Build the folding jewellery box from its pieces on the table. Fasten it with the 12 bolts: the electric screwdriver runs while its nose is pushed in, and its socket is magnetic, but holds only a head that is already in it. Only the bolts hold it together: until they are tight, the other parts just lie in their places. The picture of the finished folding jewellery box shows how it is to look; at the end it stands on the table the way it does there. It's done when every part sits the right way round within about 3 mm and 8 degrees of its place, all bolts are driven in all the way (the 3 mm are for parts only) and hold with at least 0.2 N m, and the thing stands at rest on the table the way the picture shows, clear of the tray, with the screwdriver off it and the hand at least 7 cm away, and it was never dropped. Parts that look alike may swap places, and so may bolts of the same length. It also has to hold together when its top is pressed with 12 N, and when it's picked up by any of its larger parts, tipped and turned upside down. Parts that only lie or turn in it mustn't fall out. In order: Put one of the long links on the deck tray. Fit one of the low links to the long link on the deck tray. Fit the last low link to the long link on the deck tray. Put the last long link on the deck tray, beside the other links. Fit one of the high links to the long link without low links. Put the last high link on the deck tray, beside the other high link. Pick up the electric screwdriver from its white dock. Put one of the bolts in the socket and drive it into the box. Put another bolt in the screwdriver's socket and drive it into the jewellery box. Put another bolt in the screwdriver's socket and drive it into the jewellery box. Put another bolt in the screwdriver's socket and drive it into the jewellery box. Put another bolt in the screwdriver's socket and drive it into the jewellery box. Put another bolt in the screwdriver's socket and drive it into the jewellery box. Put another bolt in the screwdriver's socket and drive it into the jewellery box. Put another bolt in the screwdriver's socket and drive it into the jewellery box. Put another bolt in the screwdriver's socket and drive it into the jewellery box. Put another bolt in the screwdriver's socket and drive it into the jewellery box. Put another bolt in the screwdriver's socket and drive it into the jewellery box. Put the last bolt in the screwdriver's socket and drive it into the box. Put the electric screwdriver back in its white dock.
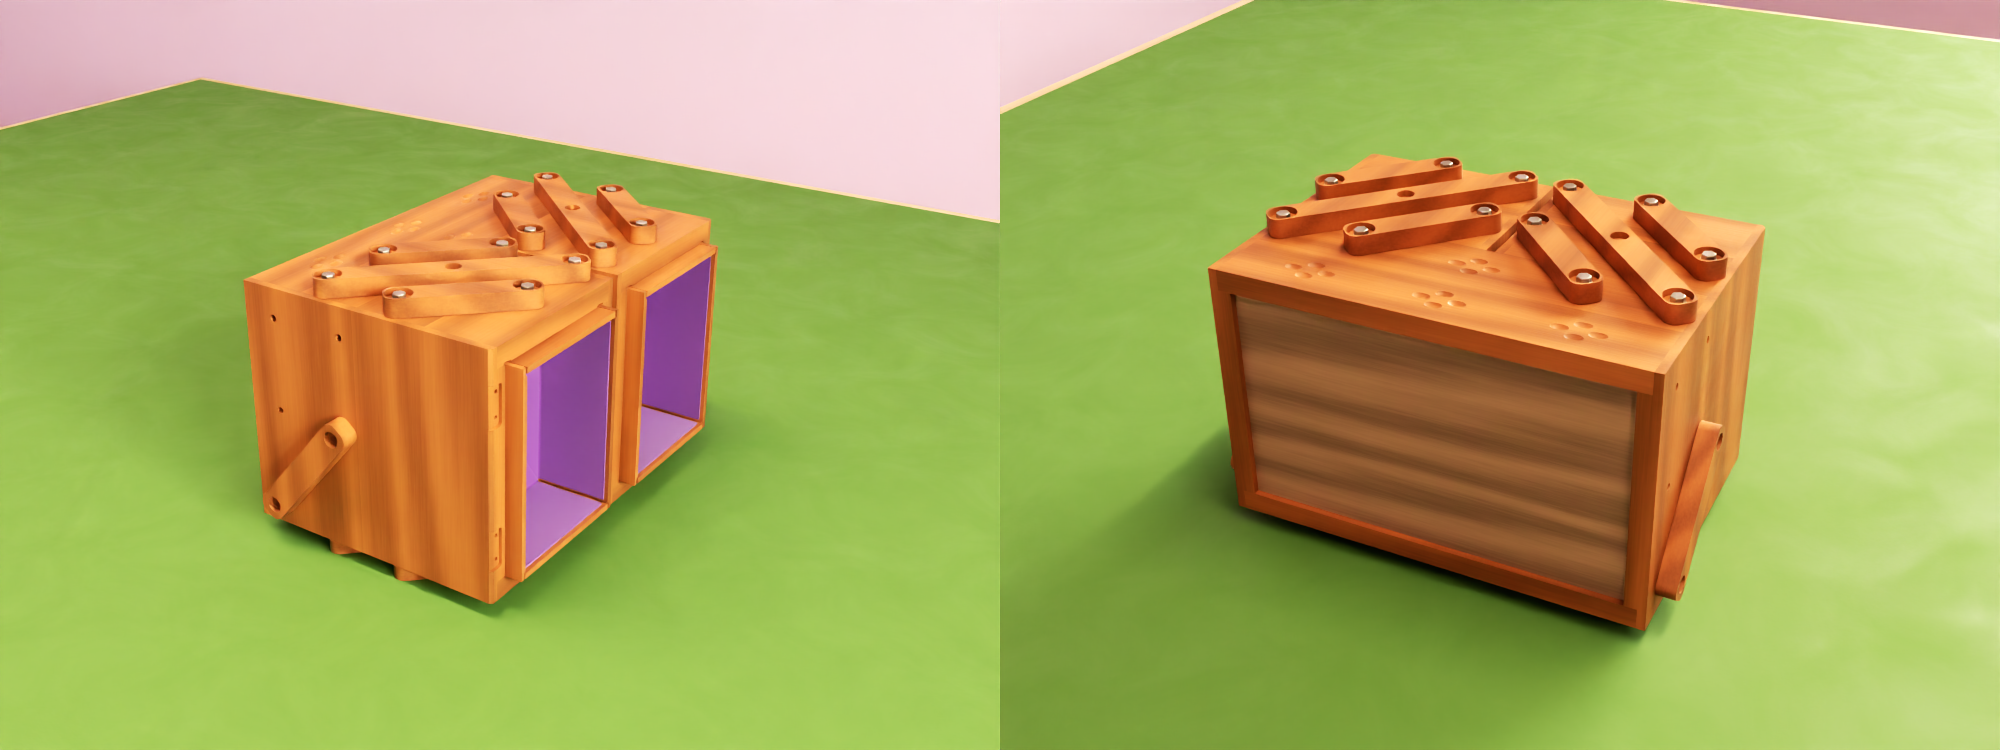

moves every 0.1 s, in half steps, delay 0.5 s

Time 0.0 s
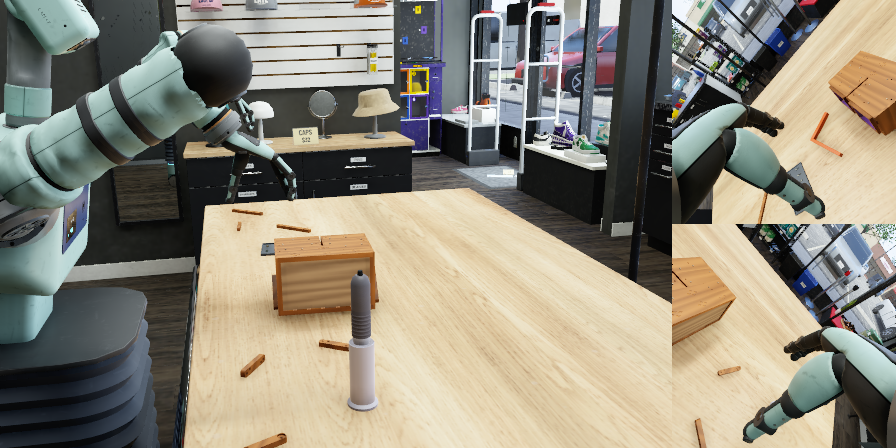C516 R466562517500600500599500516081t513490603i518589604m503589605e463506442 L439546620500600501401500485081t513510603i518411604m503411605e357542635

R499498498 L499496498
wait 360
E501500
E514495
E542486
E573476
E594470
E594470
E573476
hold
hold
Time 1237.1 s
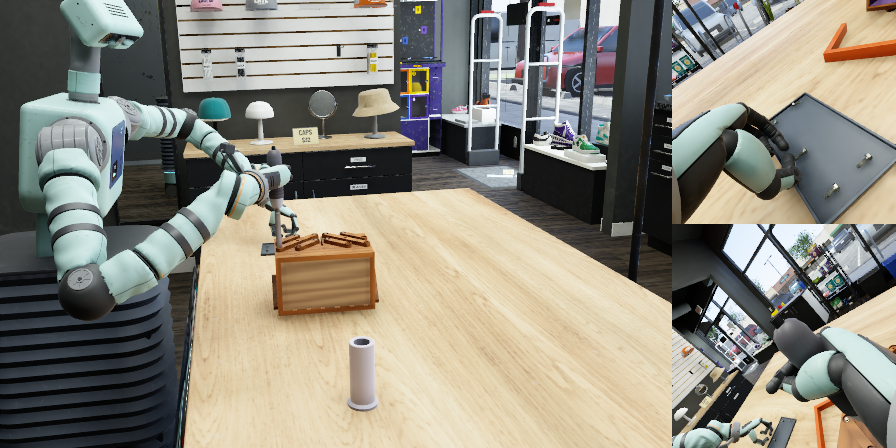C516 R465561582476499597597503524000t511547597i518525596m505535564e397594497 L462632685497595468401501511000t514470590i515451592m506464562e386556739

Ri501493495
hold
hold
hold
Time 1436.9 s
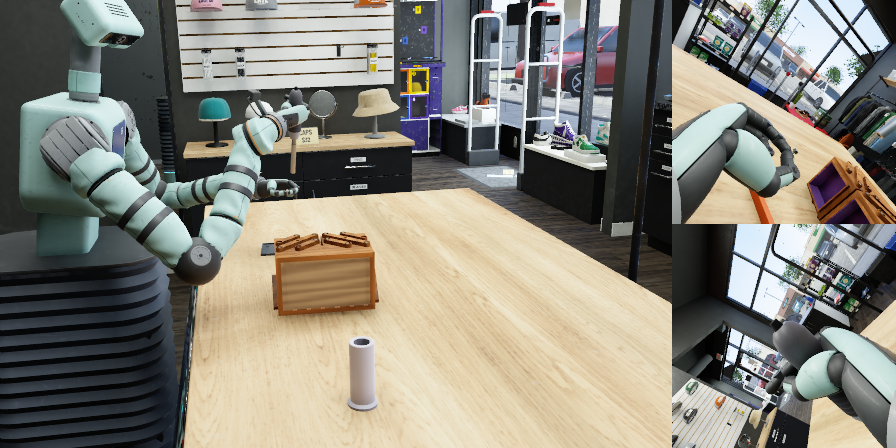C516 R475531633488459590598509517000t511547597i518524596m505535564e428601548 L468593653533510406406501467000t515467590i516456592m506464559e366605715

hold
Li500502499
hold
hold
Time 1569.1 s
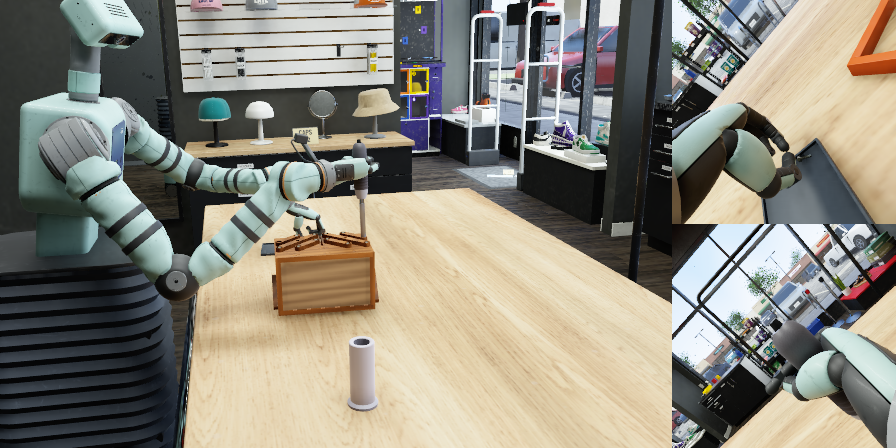C516 R516561596540496592592502460000t511548597i517524596m505535564e420607547 L481630673509600498401509488000t515469591i516452592m505463562e395591717

L501494496501466506500m500500497
L501496496501466506500
L502498498501468504500
L502502498501472504500m500500499
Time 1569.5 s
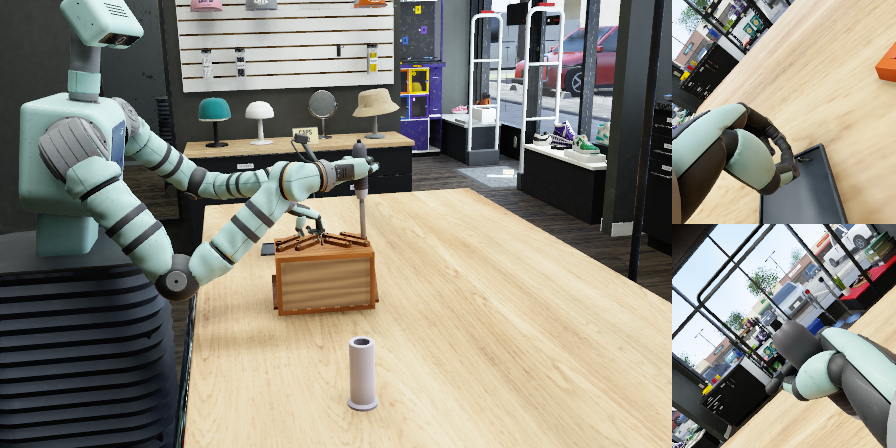C516 R516561596540496592592502460000t511548597i517524596m505535564e420607547 L481630673505600500410505458000t515466591i516456592m505463562e399596707

L500506498500478502500
L498514498500488500500
L498518500
L498516500
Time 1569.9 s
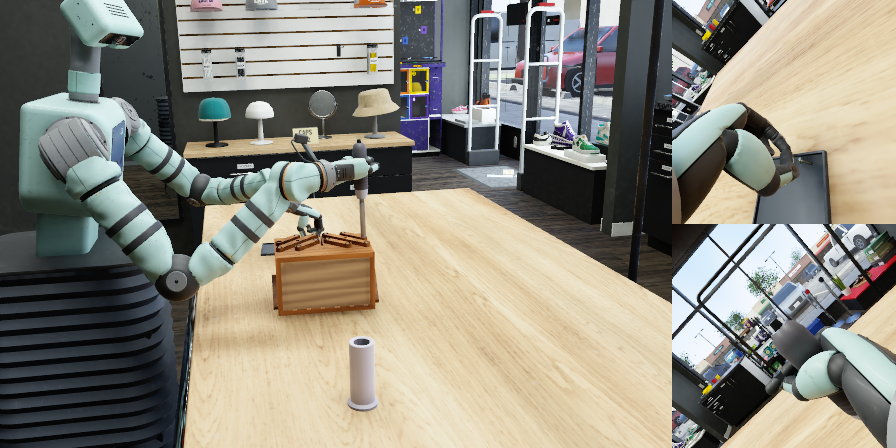C516 R516561596540496592592502460000t511548597i517524596m505535564e420607547 L481629672501600501424501436000t514465590i516456592m505463559e402599698

L500510500
L500504500
hold
hold
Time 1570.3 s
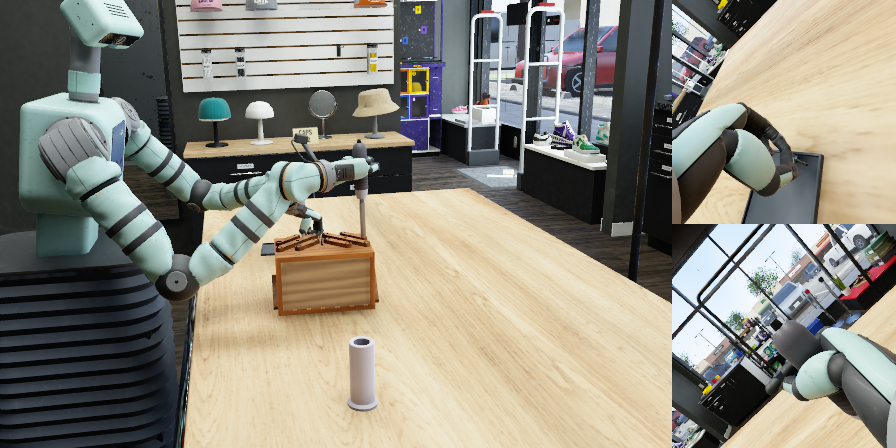C516 R516561596540496592592502460000t511548597i517524596m505535564e420607547 L481631672499600501433500426000t514465590i516456592m505463559e403601694

hold
hold
hold
hold
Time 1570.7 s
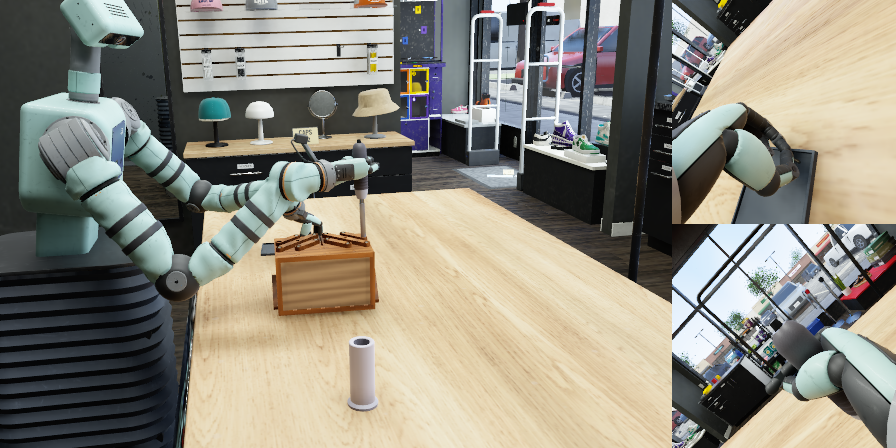C516 R516561596540496592592502460000t511548597i517524596m505535564e420607547 L481634672500600501433500426000t514465590i516456592m505463559e403601694

hold
hold
L498500498
hold
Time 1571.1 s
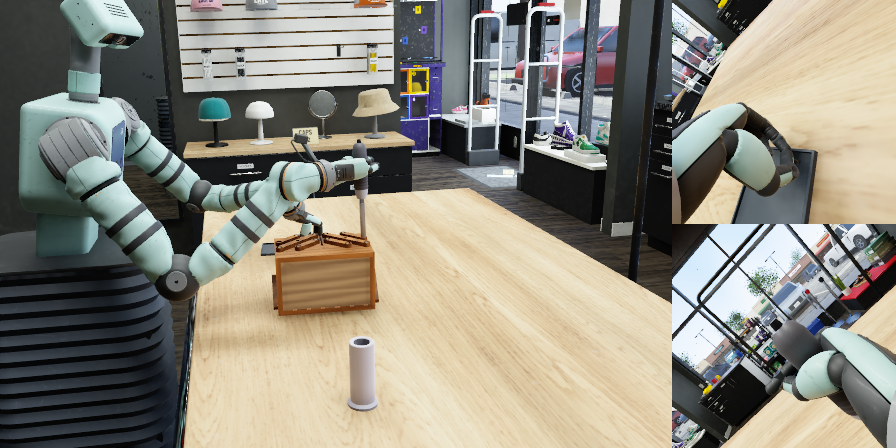C516 R516561596540496592592502460000t511548597i517524596m505535564e420607547 L481634672500600501433500426000t514465590i516456592m505463559e402601694

hold
hold
L498500500
L496498501
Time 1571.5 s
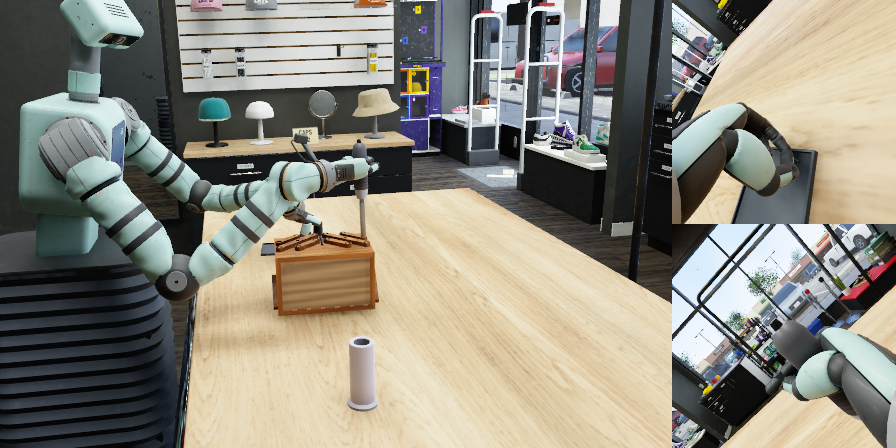C516 R516561596540496592592502460000t511548597i517524596m505535564e420607547 L481634672500600501433500426000t514465590i516456592m505463559e402601694

L494498499
L494500499
L494498499
hold
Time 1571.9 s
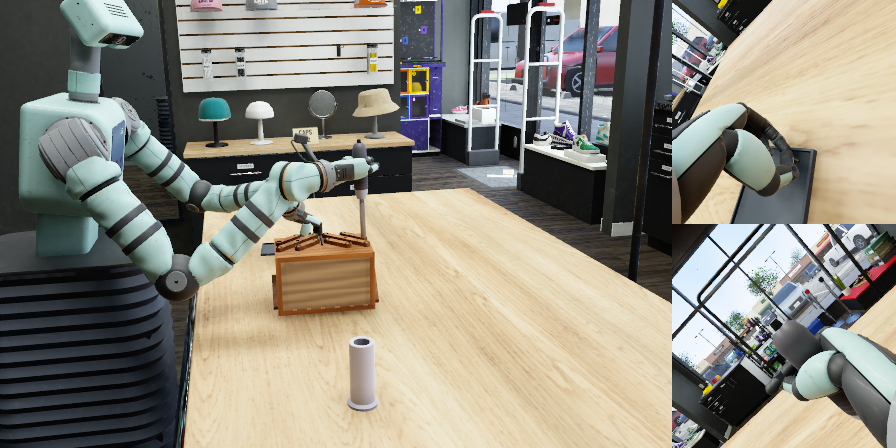C516 R516561596540496592592502460000t511548597i517524596m505535564e420607547 L481635672500600501433500426000t514465590i516456591m505463559e402601694

L496498499
L494498499
L494498499
L494498501
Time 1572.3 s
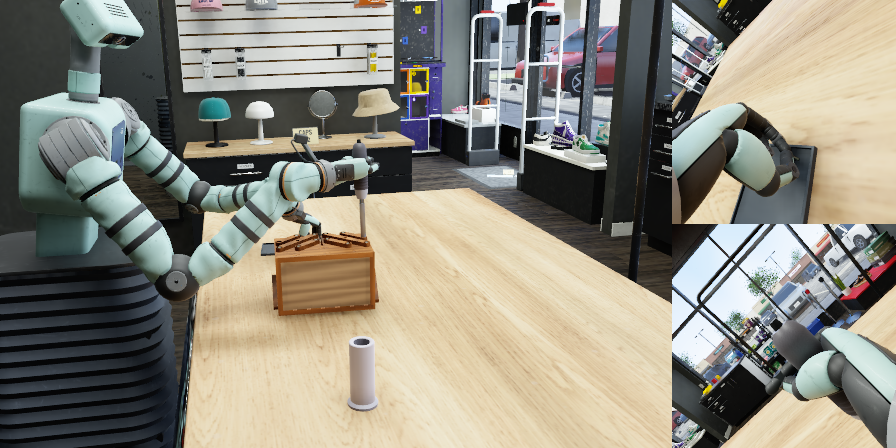C516 R516561596540496592592502460000t511548597i517524596m505535564e420607547 L480635672500600501433500426000t514466590i516457591m505463559e401602695

hold
L496500499
L494498499
L494498499
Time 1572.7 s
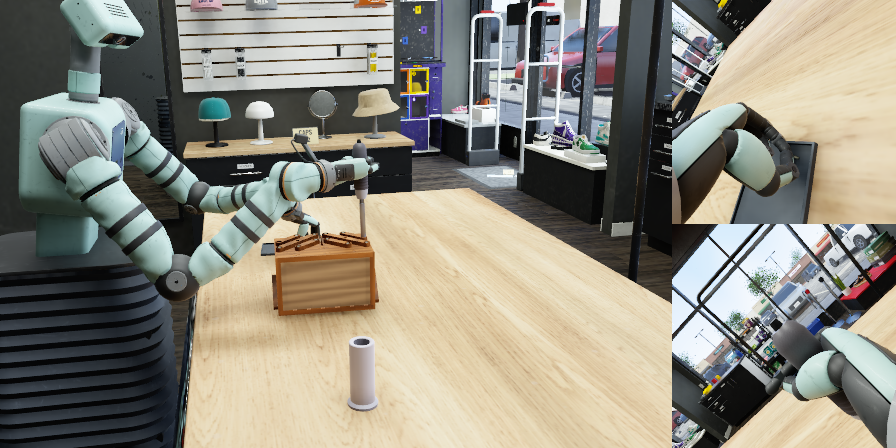C516 R516561596540496592592502460000t511548597i517524596m505535564e420607547 L479635672500600501433500426000t514466590i516457591m505463559e401602695

L494500499
L494498499
hold
L496498501
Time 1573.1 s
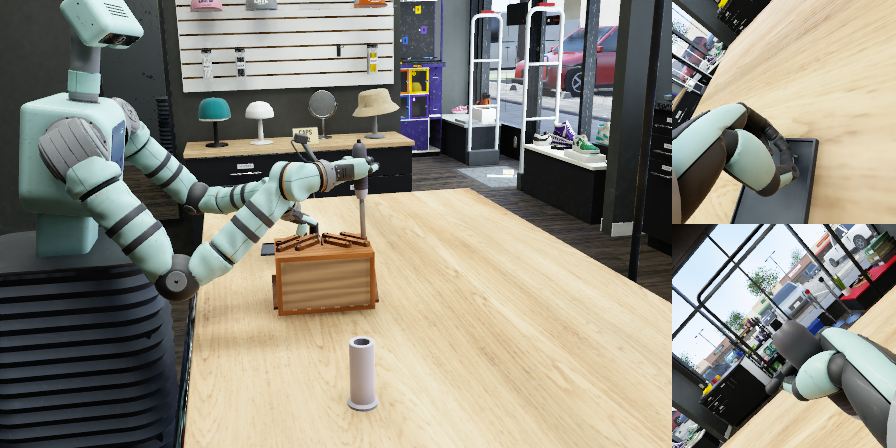C516 R516561596540496592592502460000t511548597i517524596m505535564e420607547 L478635672500600501433500426000t514466590i516457591m505463559e400603695

hold
hold
hold
hold
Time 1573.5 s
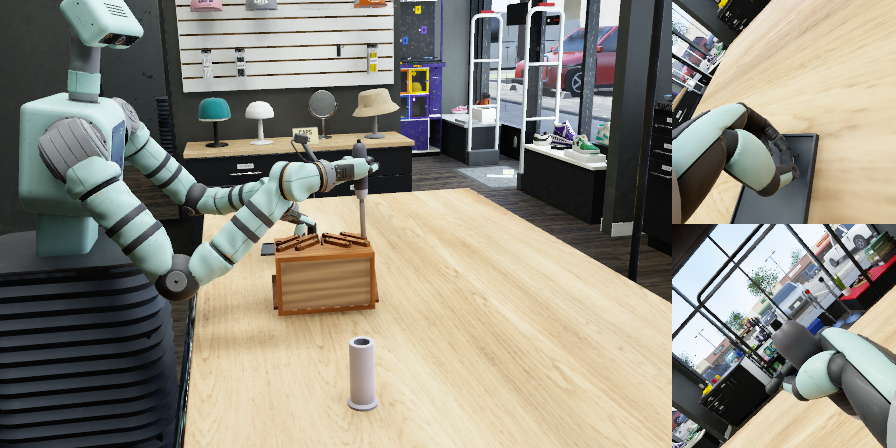C516 R516561596540496592592502460000t511548597i517524596m505535564e420607547 L477635672500600501433500426000t514466590i516457591m505463559e399603695

Le445574324
hold
L483510509t501494498i501505498
L496492501t502490494i502509494m500500499e501498496
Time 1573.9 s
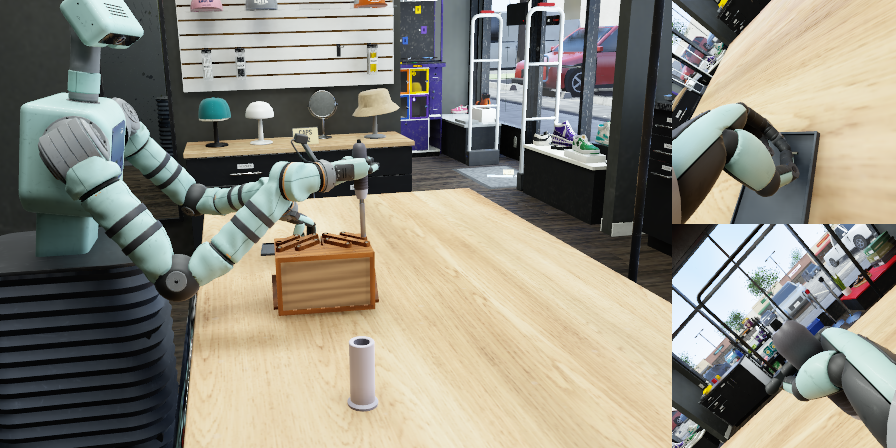C516 R516561596540496592592502460000t511548597i517524596m505535564e420607547 L477635672500600501433500426000t514466590i516457591m505463559e399603695

L499482504t502491495i502508495
L497476509t501496497i501503497m500500501e508496511
L495474507t500503500i499496500m500500502
L497476505t500505501i499494501e508494513
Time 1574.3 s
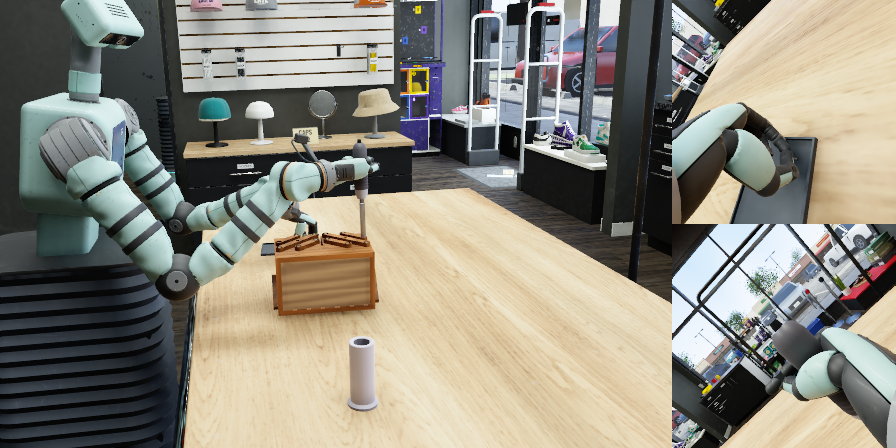C516 R516561595540496592592502460000t511548597i517524596m505535564e420607547 L477634672499600499433499426000t514466590i516457591m505463558e392613673

L497484505t500505501m500500502
Lm500500502
Li500499500
Lm500500502
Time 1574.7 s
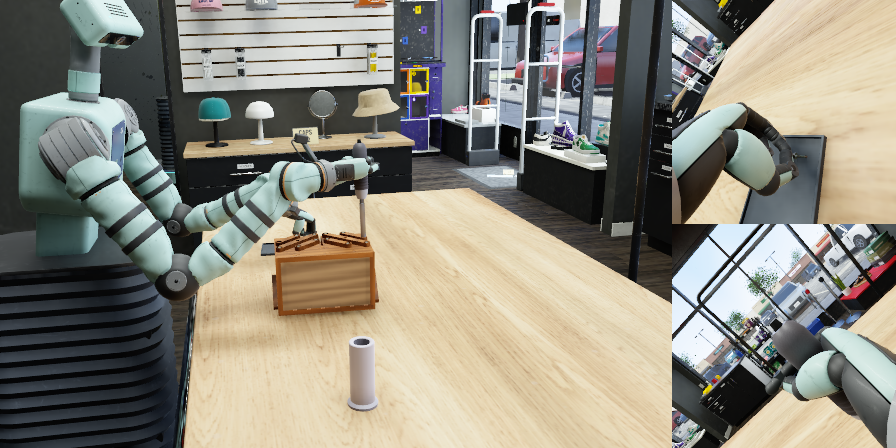C516 R516561596540496592592502461000t511548597i517524596m505535564e420607547 L477631673500600501433500426000t514465590i516457591m505463558e393612674

L500496498
hold
hold
hold
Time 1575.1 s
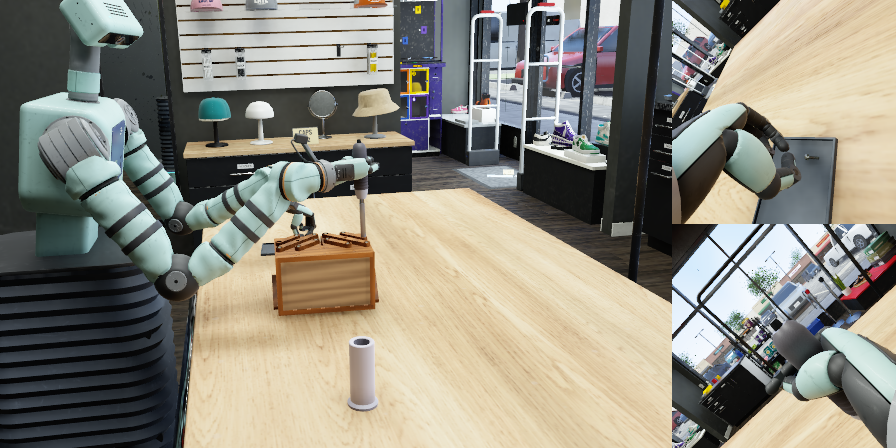C516 R516561596540496592592502460000t511548597i517524596m505535564e420607547 L476628674500600501433500426000t514469590i515451592m505463561e393612676

hold
hold
hold
hold
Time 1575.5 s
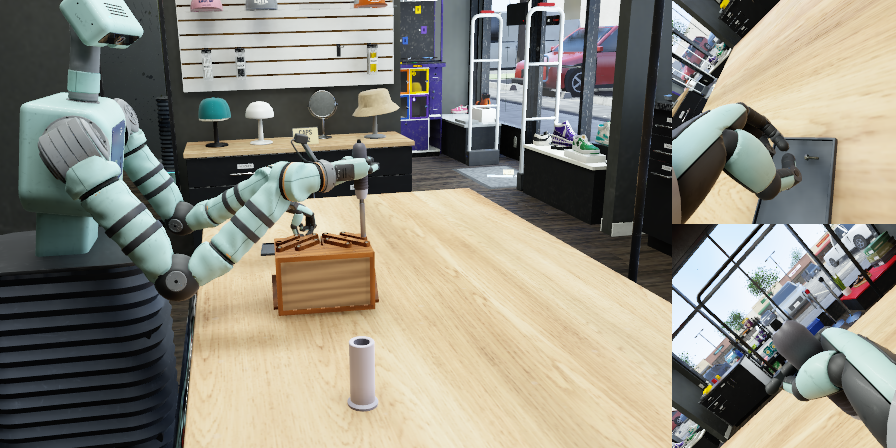C516 R516561596540496592592502460000t511548597i517524596m505535564e420607547 L476628674500600501433500426000t514470590i515451592m505464562e393612676

hold
hold
hold
hold
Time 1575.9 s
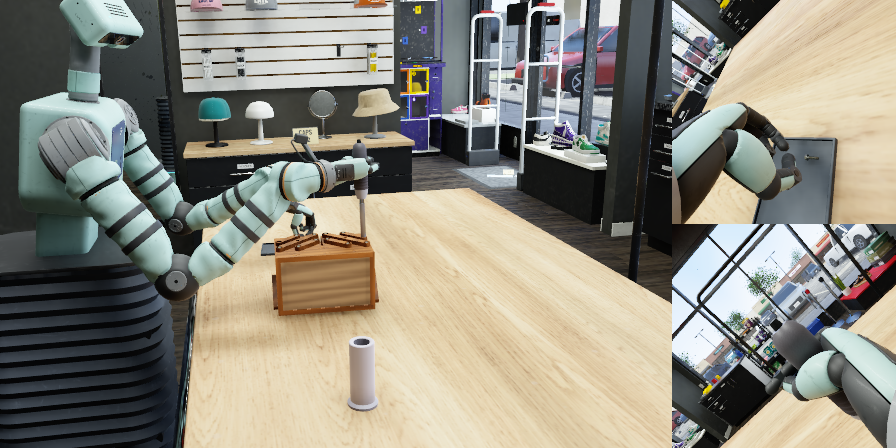C516 R516561596540496592592502460000t511548597i517524596m505535564e420607547 L476628674500600501433500426000t514470590i515451592m505464562e393612676

hold
hold
hold
hold
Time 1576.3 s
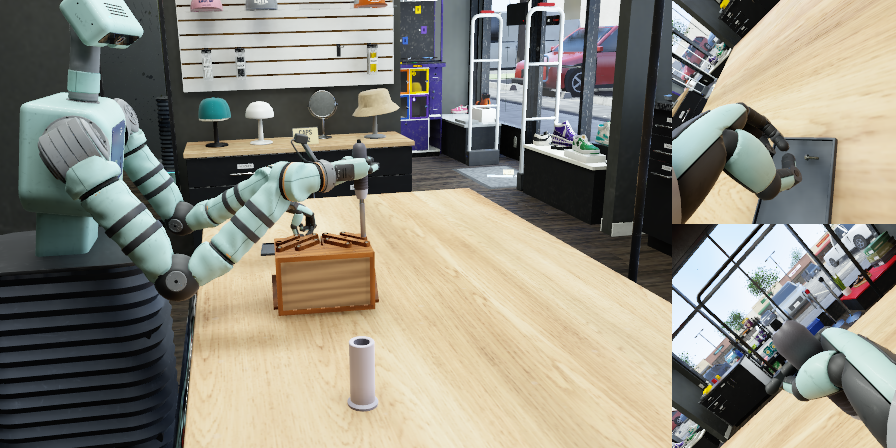C516 R516561596540496592592502460000t511548597i517524596m505535564e420607547 L476628674500600501433500426000t514470590i515451592m505464562e393612676

hold
hold
hold
hold
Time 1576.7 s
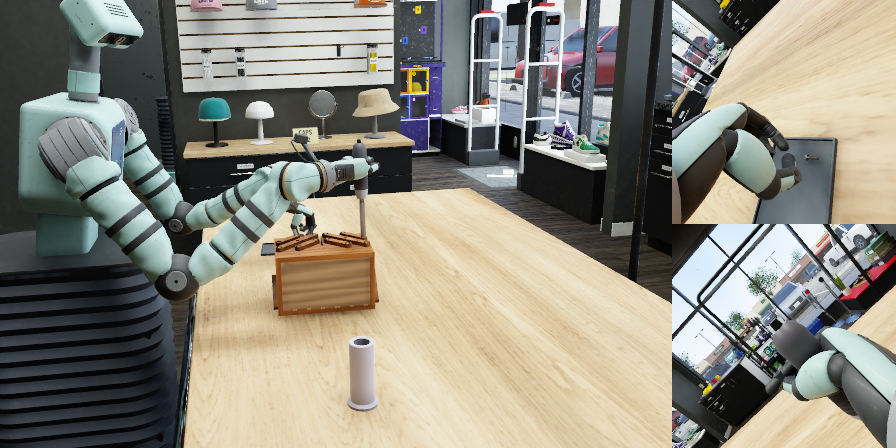C516 R516561596540496592592502460000t511548597i517524596m505535564e420607547 L476628674500600501433500426000t514470590i515451592m505464562e393612676

hold
hold
hold
hold
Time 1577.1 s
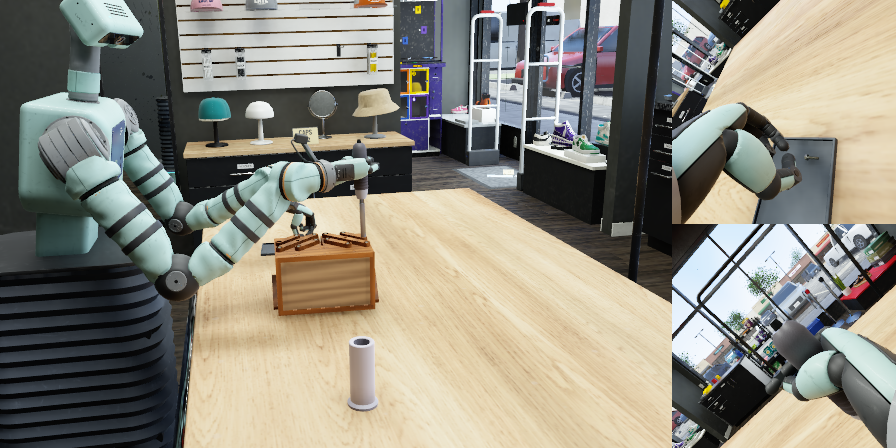C516 R516561596540496592592502460000t511548597i517524596m505535564e420607547 L476628674500600501433500426000t514470590i515451592m505464562e393612676

hold
hold
hold
hold
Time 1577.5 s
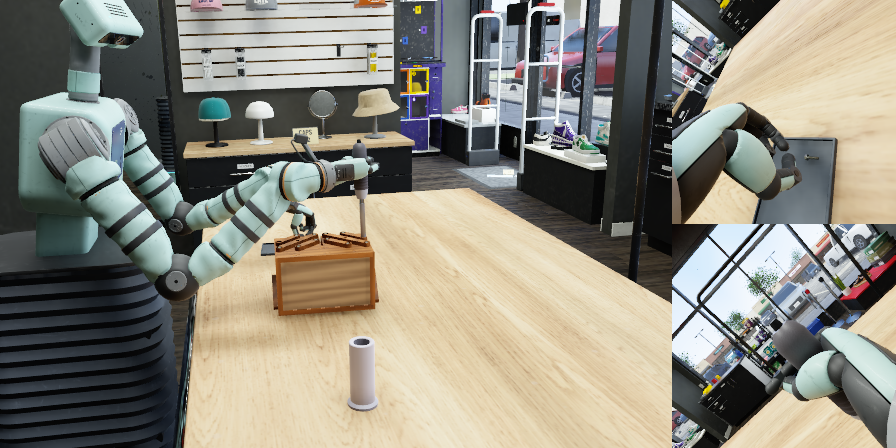C516 R516561596540496592592502460000t511548597i517524596m505535564e420607547 L476628674500600501433500426000t514470590i515451592m505464562e393612676

hold
hold
hold
hold
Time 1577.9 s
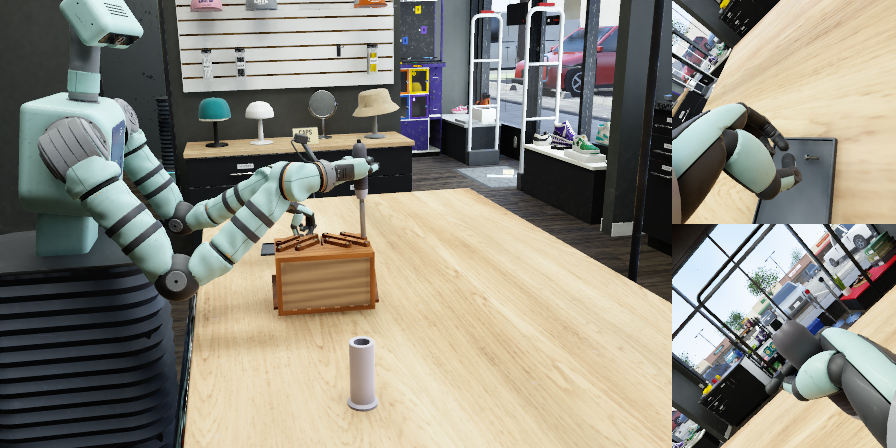C516 R516561596540496592592502460000t511548597i517524596m505535564e420607547 L476628674500600501433500426000t514470590i515451592m505464562e393612676

hold
hold
hold
hold
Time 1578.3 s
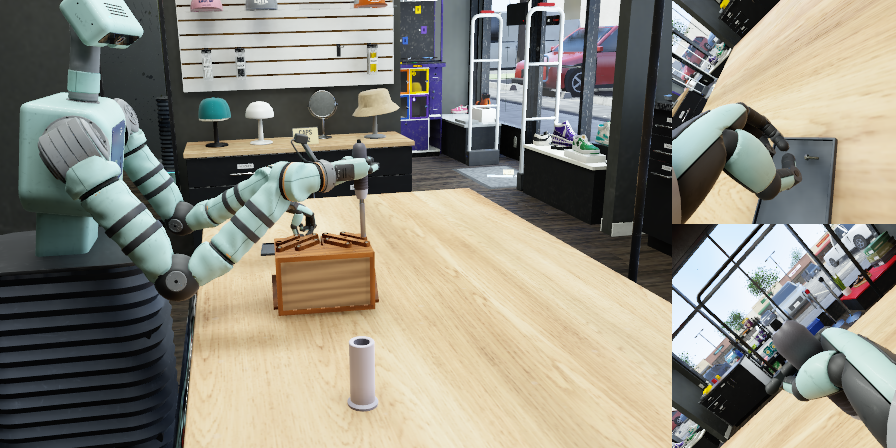C516 R516561596540496592592502460000t511548597i517524596m505535564e420607547 L476628674500600501433500426000t514470590i515451592m505464562e393612676

hold
hold
hold
hold
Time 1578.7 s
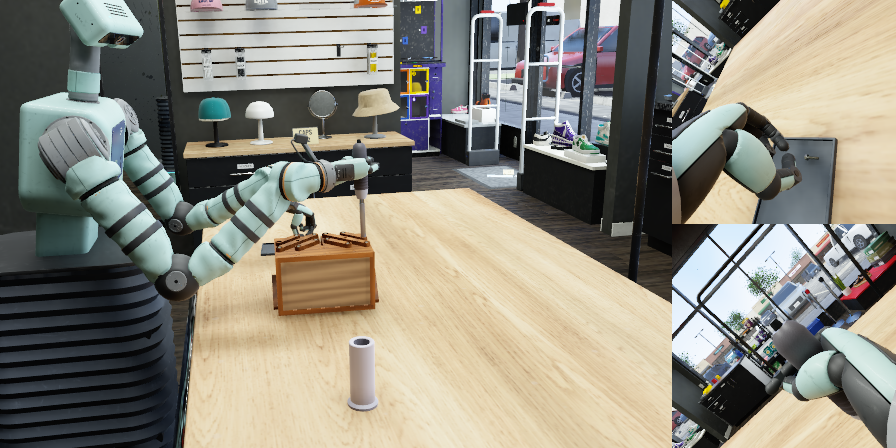C516 R516561596540496592592502460000t511548597i517524596m505535564e420607547 L476628674500600501433500426000t514470590i515451592m505464562e393612676

hold
hold
hold
L500498500500506500500e502498516
